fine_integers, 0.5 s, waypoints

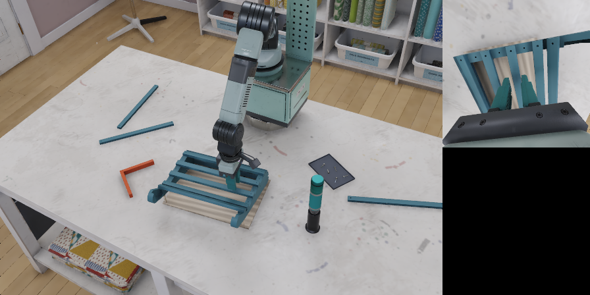R 485 114 125, 0 2 -100, 99 14 0, 23. Camera 1338 678 1272, -59 -41 -69, -51 85 -7
48504,11381,12507,-20456,-23668,-203,2327

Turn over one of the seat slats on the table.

47831,12378,13876,-20400,-23726,-209,3627
